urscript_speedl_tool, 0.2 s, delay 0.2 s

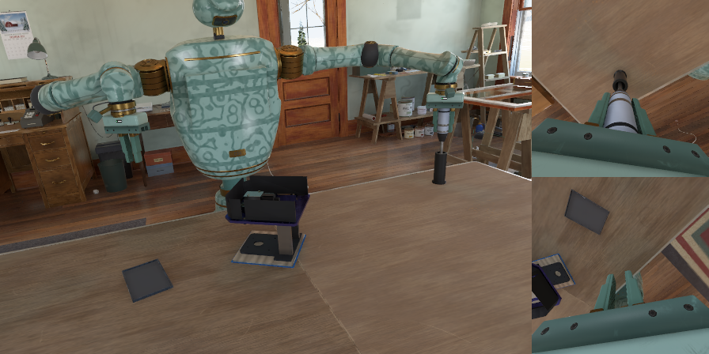R -387 266 981, 0 100 0, -94 0 33, 18. L 582 338 1270, -1 100 -2, -87 0 49, 36. Base. Camera 537, -3 34 94, 100 9 0

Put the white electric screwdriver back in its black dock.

speedl(in_tool([0.000, 0.000, 0.000, 0.00, 0.00, 0.00]), a=5) # right
rq_move(213) # right
speedl(in_tool([-0.002, 0.000, 0.056, 0.00, 0.00, 0.00]), a=5) # left
rq_move(194) # left
set_base([0.000, 0.000, 0.00])
